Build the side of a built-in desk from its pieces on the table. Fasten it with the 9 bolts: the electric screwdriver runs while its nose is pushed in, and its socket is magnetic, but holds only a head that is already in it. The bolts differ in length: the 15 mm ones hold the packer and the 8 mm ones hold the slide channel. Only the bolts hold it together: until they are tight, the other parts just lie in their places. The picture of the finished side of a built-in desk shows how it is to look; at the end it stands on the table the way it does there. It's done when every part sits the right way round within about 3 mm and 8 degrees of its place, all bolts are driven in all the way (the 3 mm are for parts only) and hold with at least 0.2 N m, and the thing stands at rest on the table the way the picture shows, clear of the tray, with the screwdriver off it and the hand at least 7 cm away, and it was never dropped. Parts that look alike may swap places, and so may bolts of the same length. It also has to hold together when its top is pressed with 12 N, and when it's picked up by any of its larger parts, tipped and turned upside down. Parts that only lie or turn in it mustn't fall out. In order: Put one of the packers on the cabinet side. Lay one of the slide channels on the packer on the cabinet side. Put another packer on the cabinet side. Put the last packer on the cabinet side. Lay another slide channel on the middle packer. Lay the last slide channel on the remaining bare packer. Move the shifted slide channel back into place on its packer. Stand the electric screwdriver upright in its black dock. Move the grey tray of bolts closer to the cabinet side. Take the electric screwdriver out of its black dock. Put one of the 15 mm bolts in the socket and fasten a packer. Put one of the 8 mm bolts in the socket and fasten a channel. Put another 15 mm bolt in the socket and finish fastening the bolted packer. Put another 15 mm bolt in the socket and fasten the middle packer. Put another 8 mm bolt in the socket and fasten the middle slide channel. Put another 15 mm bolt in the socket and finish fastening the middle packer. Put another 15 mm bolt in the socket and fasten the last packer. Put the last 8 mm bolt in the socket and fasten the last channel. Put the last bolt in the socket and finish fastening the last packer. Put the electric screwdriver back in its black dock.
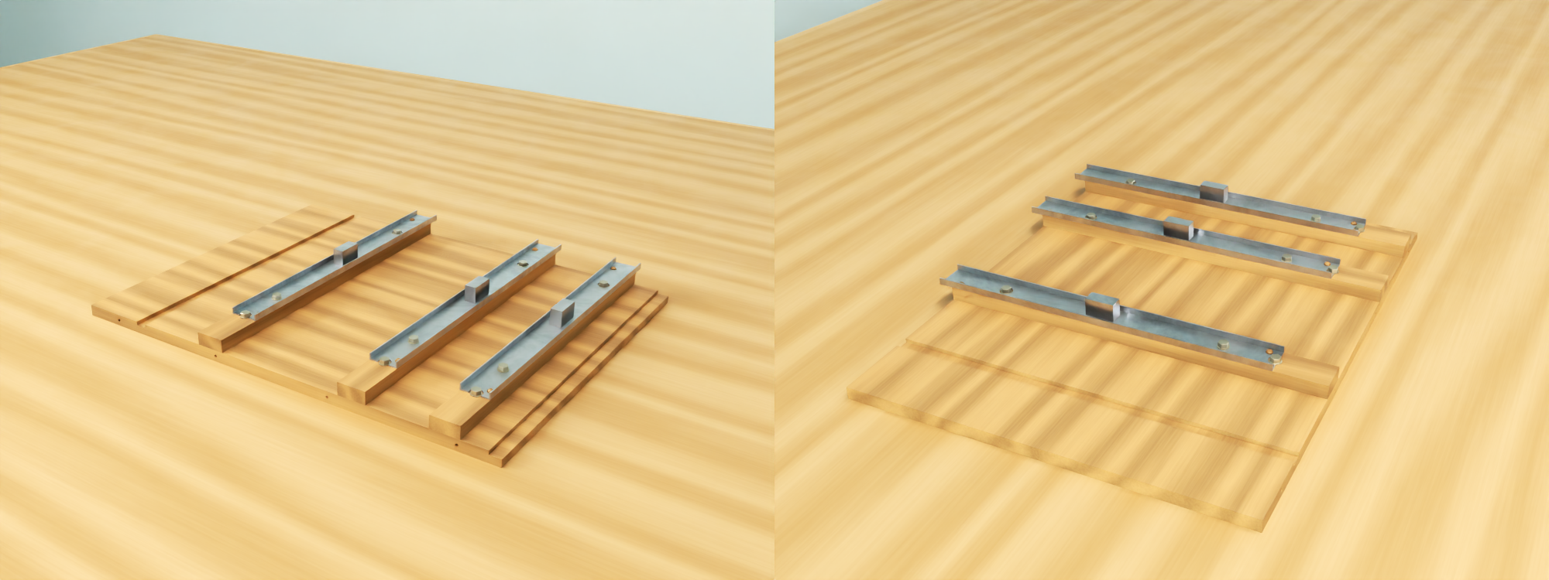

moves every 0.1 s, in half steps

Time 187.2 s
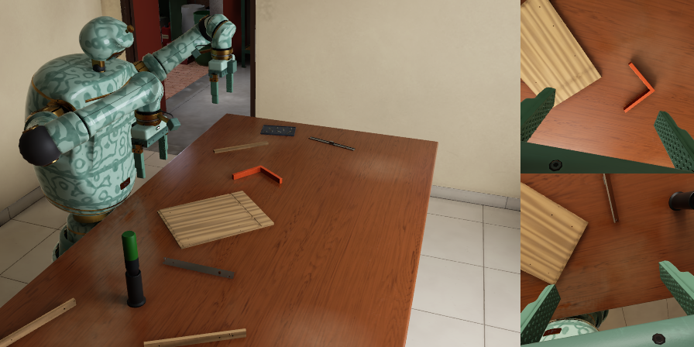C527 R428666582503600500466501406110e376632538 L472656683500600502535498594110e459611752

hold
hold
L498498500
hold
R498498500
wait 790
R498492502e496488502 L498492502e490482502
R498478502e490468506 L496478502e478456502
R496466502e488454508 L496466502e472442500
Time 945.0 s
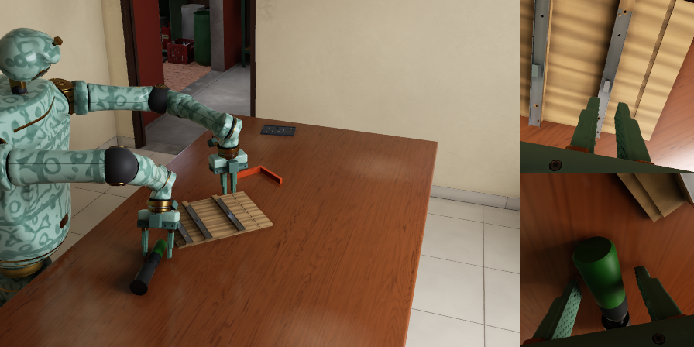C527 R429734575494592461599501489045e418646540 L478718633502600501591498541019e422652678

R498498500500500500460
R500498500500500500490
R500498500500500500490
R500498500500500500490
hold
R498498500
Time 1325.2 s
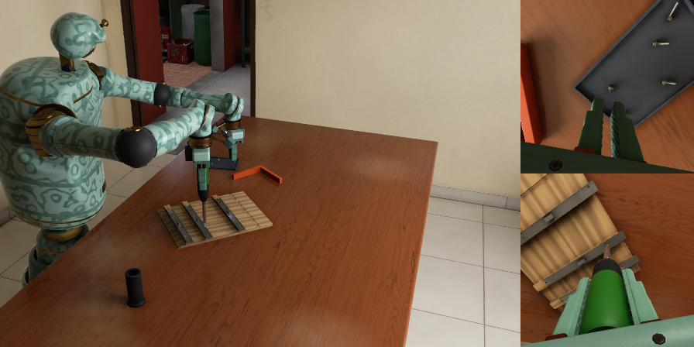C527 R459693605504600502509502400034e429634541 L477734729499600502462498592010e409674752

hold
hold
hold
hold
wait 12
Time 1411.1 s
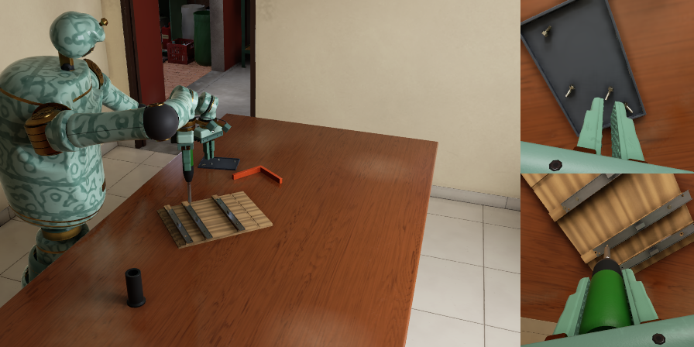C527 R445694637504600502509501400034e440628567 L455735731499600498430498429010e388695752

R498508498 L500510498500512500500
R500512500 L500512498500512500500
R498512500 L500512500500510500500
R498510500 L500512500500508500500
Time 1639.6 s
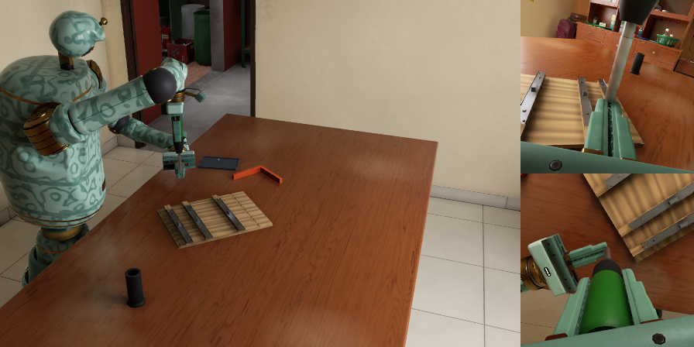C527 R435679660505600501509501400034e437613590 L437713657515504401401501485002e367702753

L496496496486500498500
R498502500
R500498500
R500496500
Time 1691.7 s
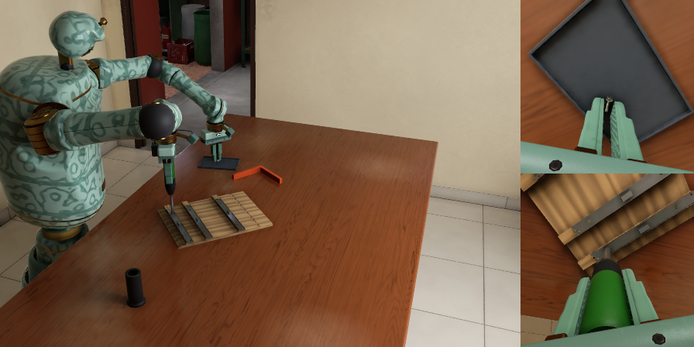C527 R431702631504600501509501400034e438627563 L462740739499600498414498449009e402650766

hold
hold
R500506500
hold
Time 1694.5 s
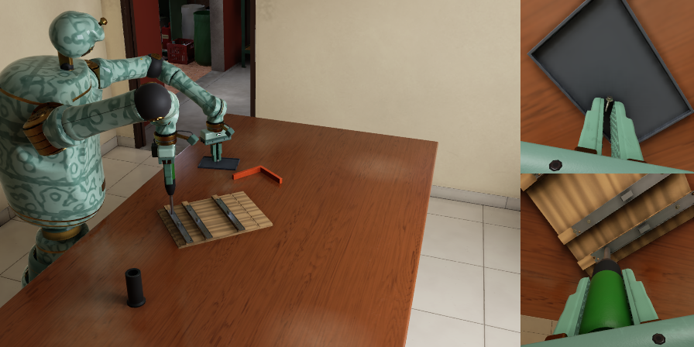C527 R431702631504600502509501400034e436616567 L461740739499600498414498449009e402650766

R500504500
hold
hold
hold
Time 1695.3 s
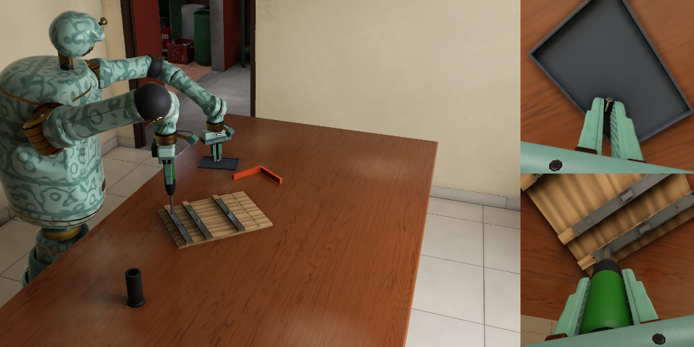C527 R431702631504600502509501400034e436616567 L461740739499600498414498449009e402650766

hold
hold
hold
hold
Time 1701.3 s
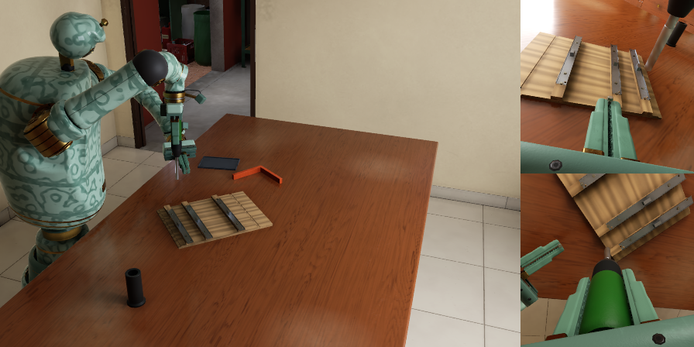C527 R435678655503599489509489401034e431602594 L441716666529532410405498468002e380673772

R504452526520500496500 L481490448472500486500
R502464518514500498500 L487492462480500490500
R500474514510500498500 L492494474486498494500
R500484508506500498500 L494496486492498496500
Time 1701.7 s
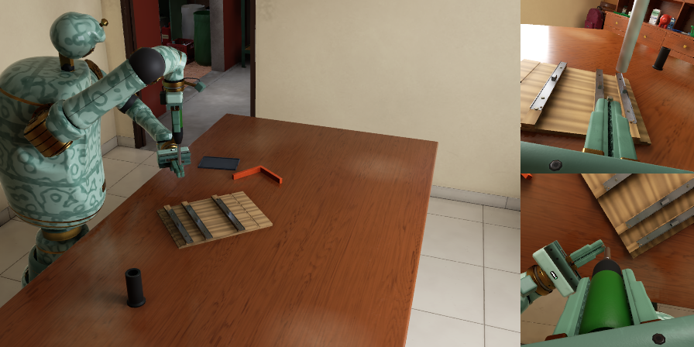C527 R435670660505600501509500400034e430600591 L438713657532515406405500468002e374687766

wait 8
R498498500
hold
hold
hold
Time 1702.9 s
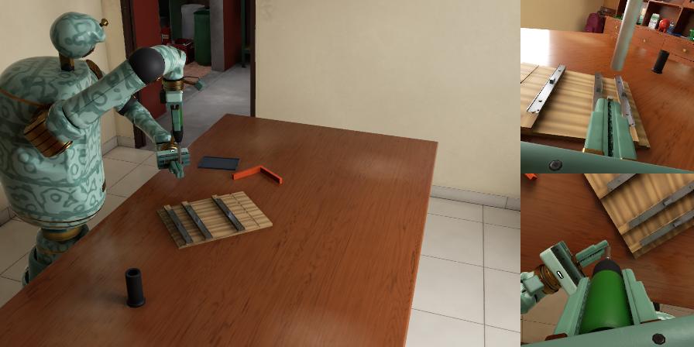C527 R435670660505600502509501400034e430600591 L438713657532513406405500468002e373689766

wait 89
R498498500
R498504498
R498512498
R498516498
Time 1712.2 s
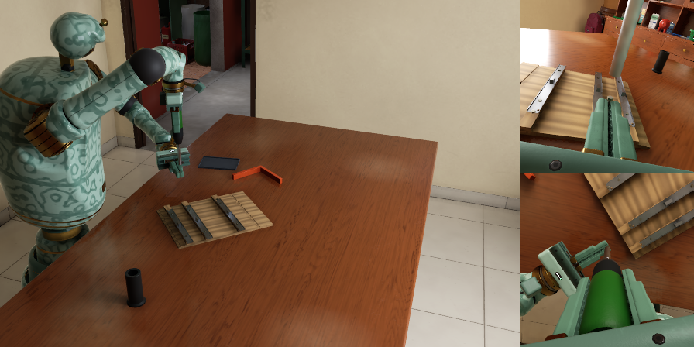C527 R435672660505600502509501400034e430601591 L438713657532513406405500468002e373689766

R498516500
R498514500
R498512500
R498510498
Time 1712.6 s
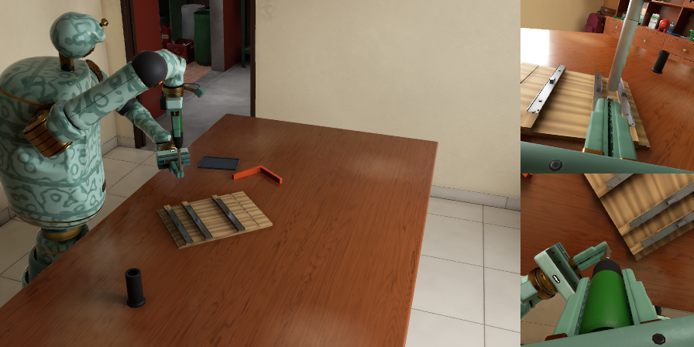C527 R435675660505600502509501400034e431602591 L438713657532513406405500468002e373689766

R498508498 L500498500
R498506500
R498504500
hold
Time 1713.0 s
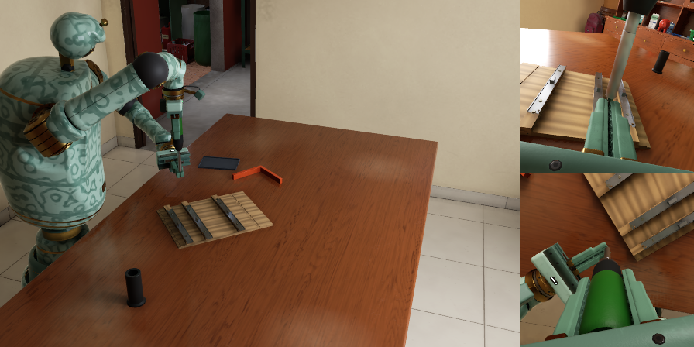C527 R435677660505600501509501400034e432603591 L438713657532513406405501468002e373688766

R500500500
R500502500
R498504500
R498508500
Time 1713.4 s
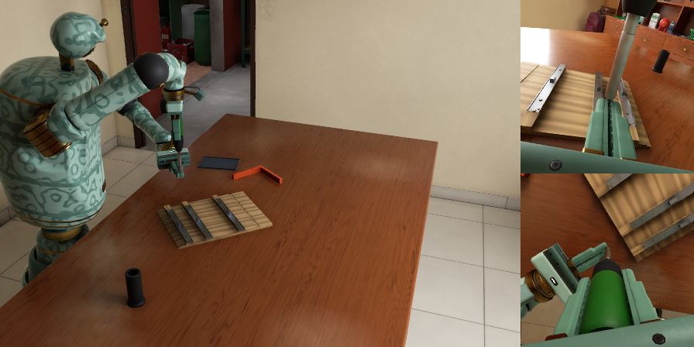C527 R435678660505600502509501400034e432604591 L438714657532514406405500468002e373688766

R498510500
R500512500
R500512500
hold
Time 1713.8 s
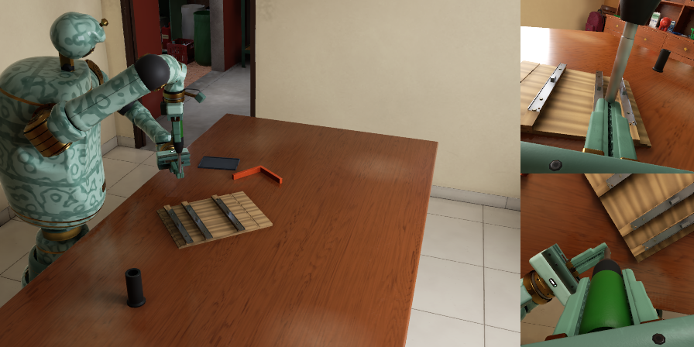C527 R435679660505600502509501400034e432605592 L438714657532514406405500468001e373688766

R498506498
L498494496494502498500
L498494496490502496500
L500494496486500496500
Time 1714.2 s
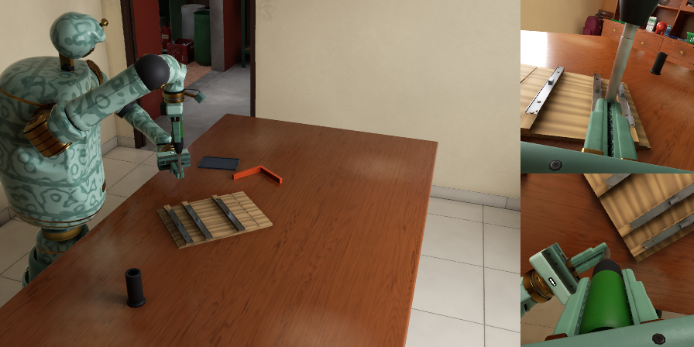C527 R435679660505600501509501400034e432605592 L438714657531511406405501469002e372691764

L500494498486498496500e464540471
L500494498486498494500
L498494498488500494500
L500496498490500498500e480524480
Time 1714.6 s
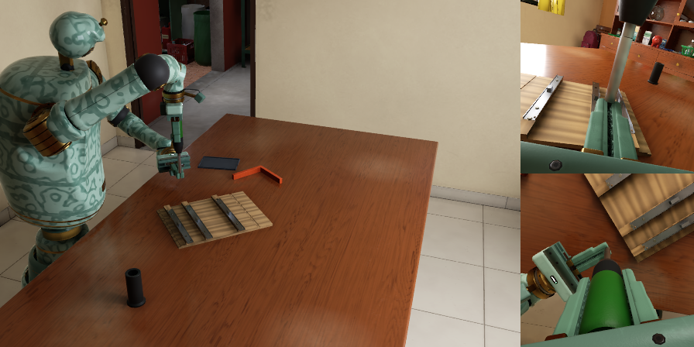C527 R435679660505600502509501400034e432605592 L438713657532501405405501468002e366698759

R500504500
R498500500
R498498498 L498496500498500498500
R500498498
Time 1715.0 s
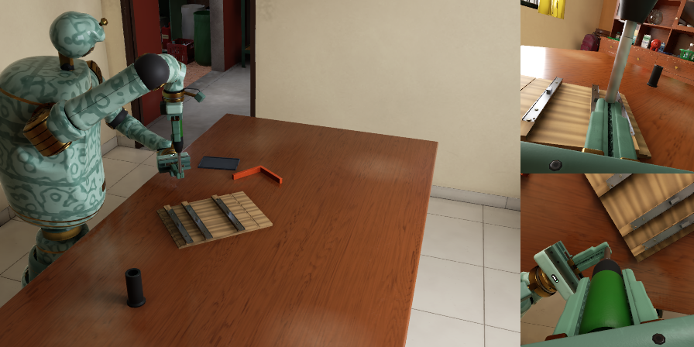C527 R435679660505600502509501400034e432604592 L438713657532499405405501468001e364699758

hold
R500500500
hold
hold
hold
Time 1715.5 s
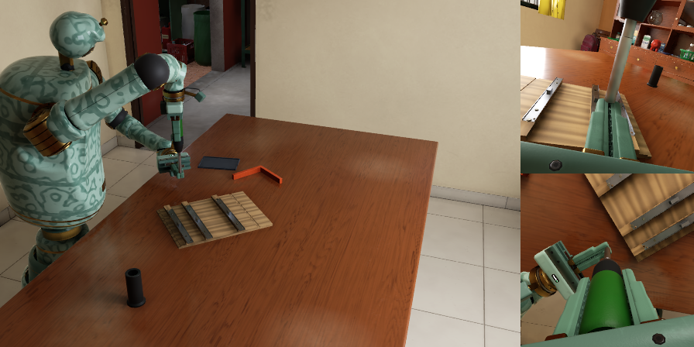C527 R435679660505600502509501400034e432604592 L438713657532499405405501468001e364699758

hold
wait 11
R498498498
R498494498 L498498500500500500514
L500498500500500500506
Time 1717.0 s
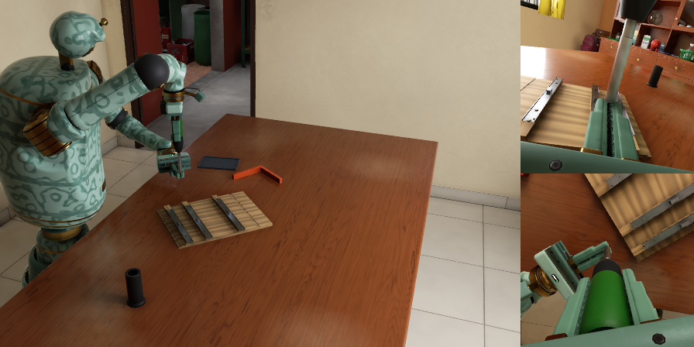C527 R435678660505600502509501400034e432604591 L438713656532499405405501468015e364699758

hold
hold
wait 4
R498496500
R498494500
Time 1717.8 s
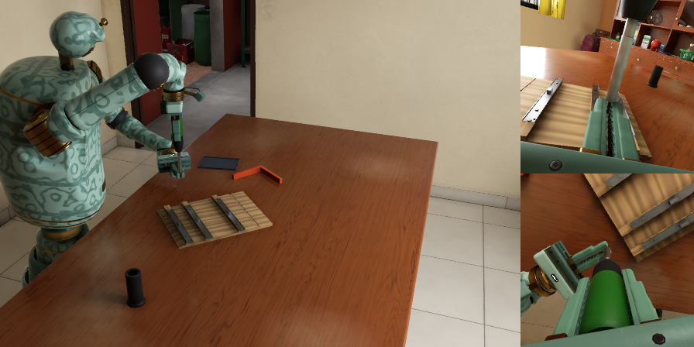C527 R435678660505600502509501400034e432604591 L438713657532499405405501468004e364699758

R500490500
R500486500
R500484500
R498480500
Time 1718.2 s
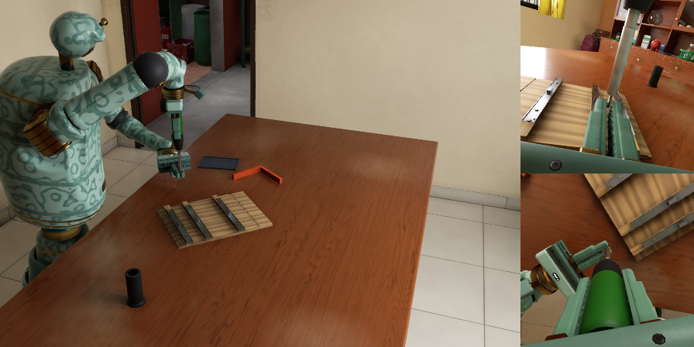C527 R435676660505600502509501400034e431603591 L438713657532499405405501468004e364699758

R498478500
R498480498
R500486498
R500490500
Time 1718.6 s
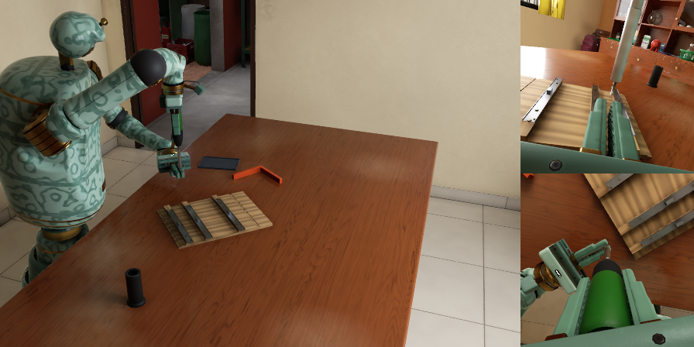C527 R435673660505600502509501400034e430601591 L438713657532499405405501468004e364699758

hold
hold
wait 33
R498500496 L498498502
R494506484 L494498512
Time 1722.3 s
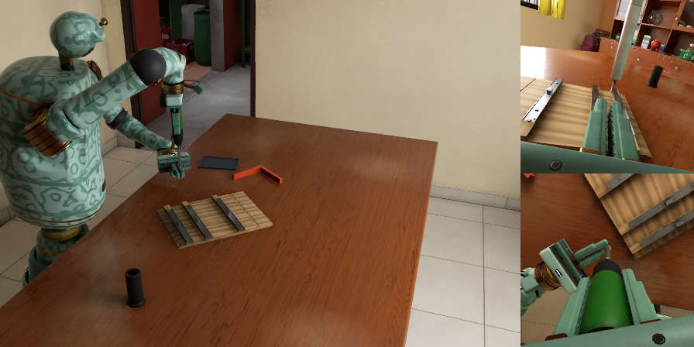C527 R435673660505600502509501400034e430601591 L438713657532499405405501468004e364699758

R488516470 L492500520502500500500e478498506
R483526452 L494500520508500498500
R479536440500500502500 L496502516518500496500
R477542432 L500502518530502494500
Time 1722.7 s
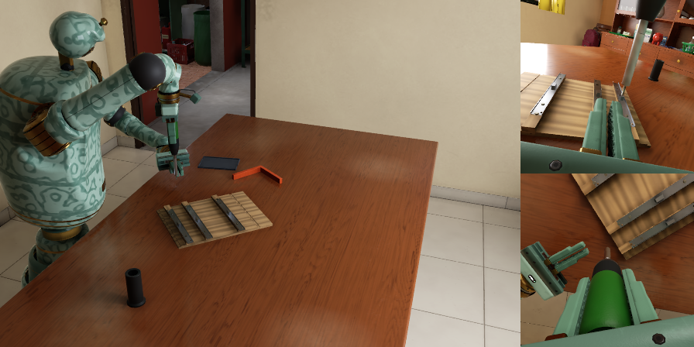C527 R432678650505600502509502400034e432602582 L437713661532505405405504468004e362696761

R477548434 L502504526540504495500
R481548446 L500504532546506493500
R487544462 L499504536550508493500e549404547
R492536480 L499504538550508495500
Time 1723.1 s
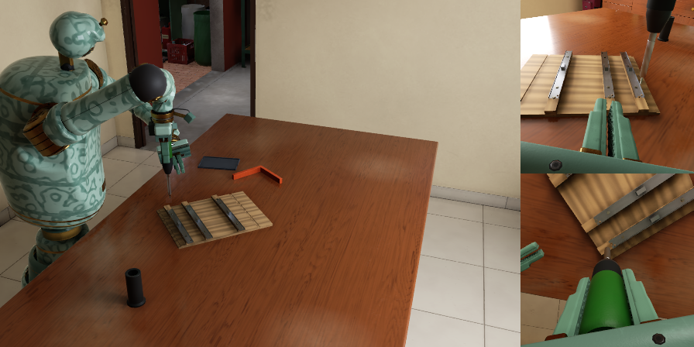C527 R428689639505600502509501400034e433607573 L437715667529534410405518476004e372678772

R496528492 L499504540550510495500
R498514498 L499504540552514495500
L499504540552514497500
L499502542550516499500
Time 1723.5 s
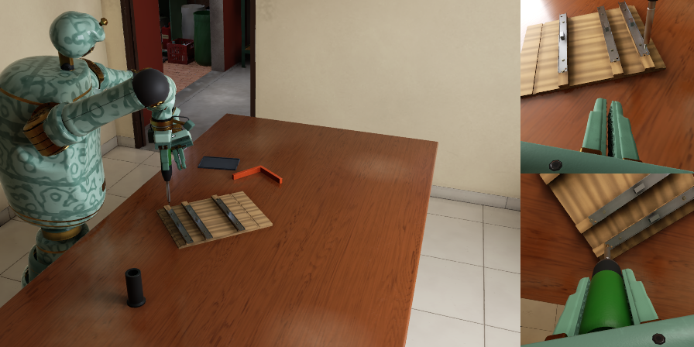C527 R428693638504600502509501400034e434609574 L437717675525560424404528491004e378667775

L499502542550518499500
L499500542548520501500
L497500542548522503500
L497500542548522505500
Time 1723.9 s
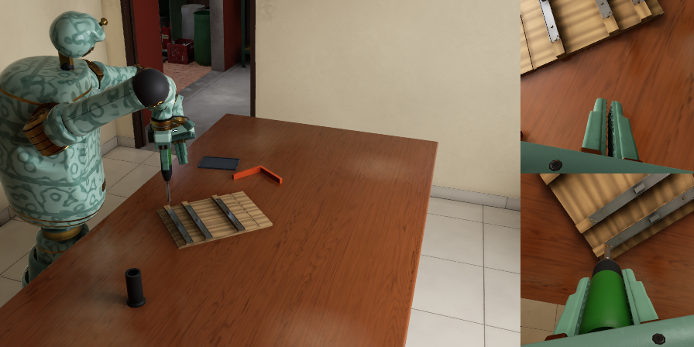C527 R428693638504600502509501400034e434609574 L436719686516585451405527517004e384663774

L497498542548522507500e550472483
L495498542546524511500
L495498540544524511500
L496498534538522511500
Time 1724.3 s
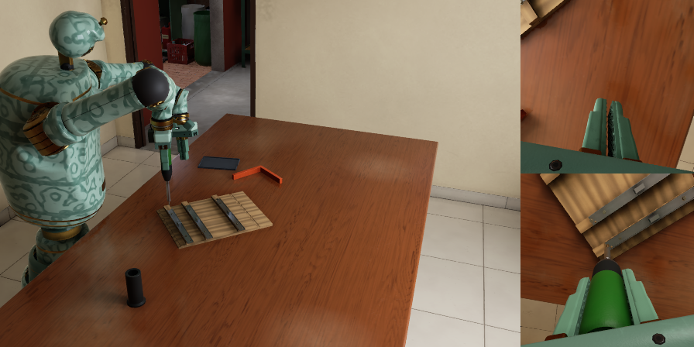C527 R428693638504600502509501400034e434609574 L436719695507597476408515536004e394657770

L496496528532520510500
L494496522524516510500
L496498514518512508500
L498500508510506504500
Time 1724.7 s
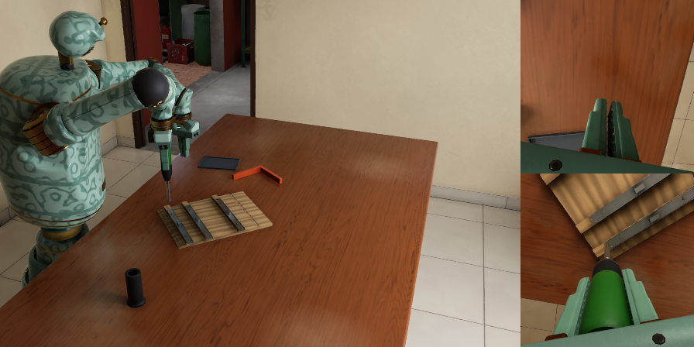C527 R428693638504600502509501400034e434609574 L435719703499600499414500550004e400654767

hold
hold
L498498498
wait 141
R498500500
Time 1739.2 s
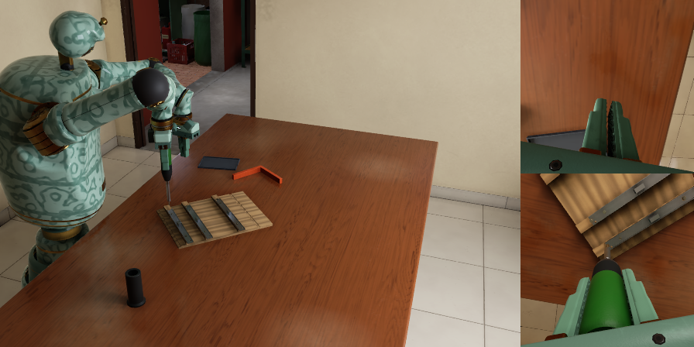C527 R428693638504600502509501400034e434609574 L435719703498600500414498551004e401654766

R498504500
R498508500
R498510500
R500508500
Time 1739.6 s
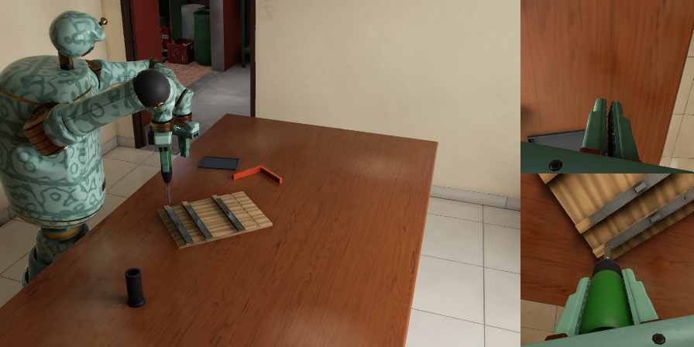C527 R428695638504600502509501400034e435610574 L435719703498600500414498551004e401654766

R500506500
R498504498
R498504498
hold
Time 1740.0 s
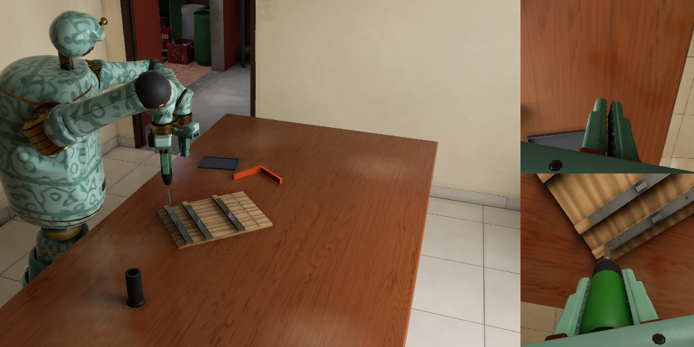C527 R428697638504600502509501400034e435611574 L435719703498600500414498551004e401654766

R500500500
R500500500
R498502500
R500502500
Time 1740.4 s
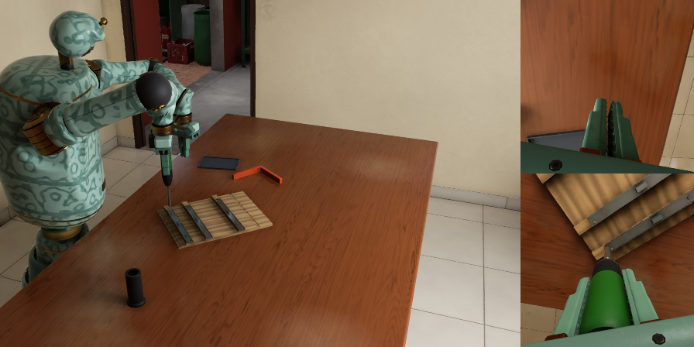C527 R428698638504600502509501400034e436611574 L435719703498600500414498551004e401654766

R502500498
R500500500
R498500504
R494502504
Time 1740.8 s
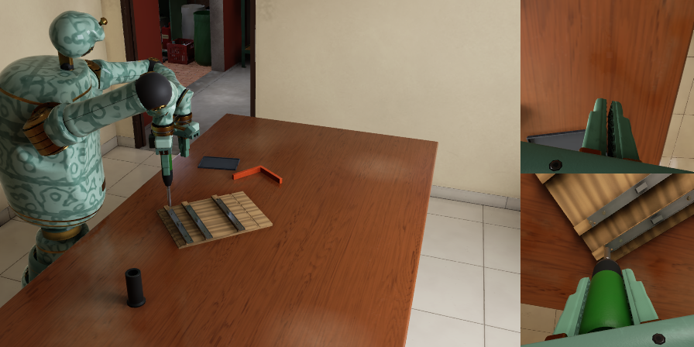C527 R428698638504600501509501400034e436611575 L435719703498600500414498551004e401654766

R492502500
R494502494
R500502492
R504502496
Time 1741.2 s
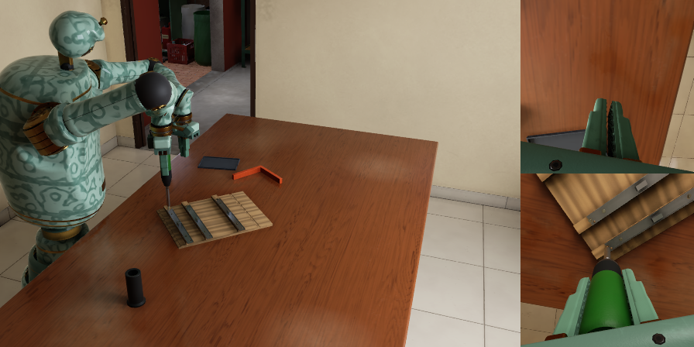C527 R427698637505600502509502400034e436611574 L435719703498600500414498551004e401654766

R504502502
hold
R496500502
R496502500
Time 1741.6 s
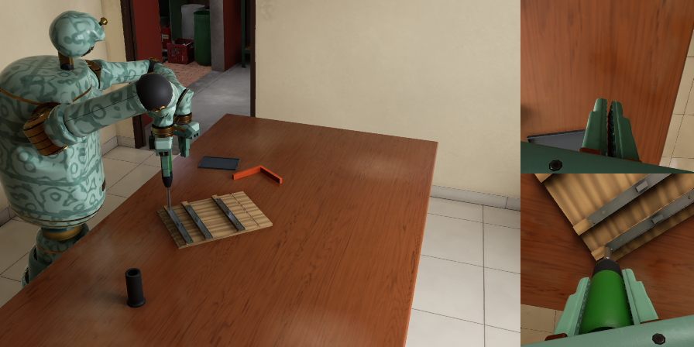C527 R428699638504600502509501400034e436612575 L435719703498600500414498551004e401654766

R498504500
hold
hold
hold
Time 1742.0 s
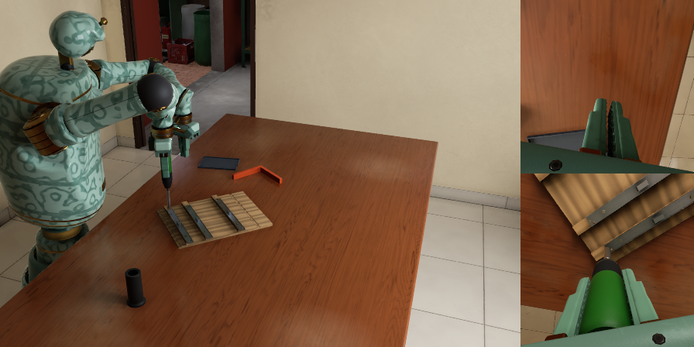C527 R428700638504600502509501400034e436613575 L435719703498600500414498551004e401654766

hold
hold
hold
hold
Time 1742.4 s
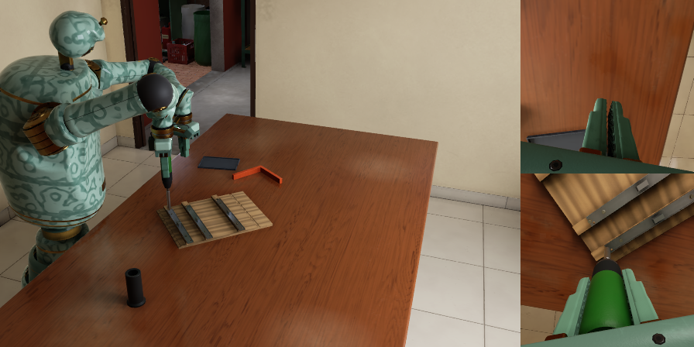C527 R428700638504600502509501400034e436612575 L435719703498600500414498551004e401654766

hold
hold
R500500500
R500502500
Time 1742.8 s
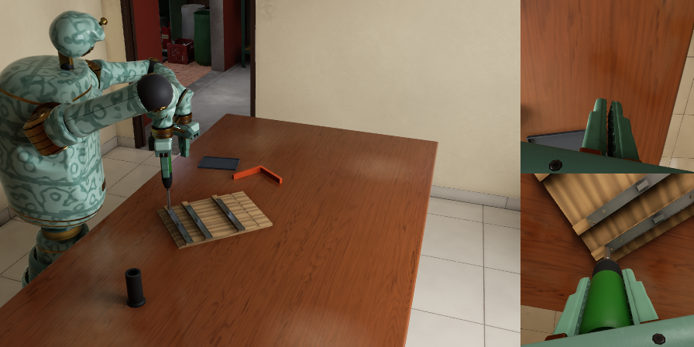C527 R428700638504600502509501400034e436613575 L435719703498600500414498551004e401654766

hold
hold
R500500500
hold
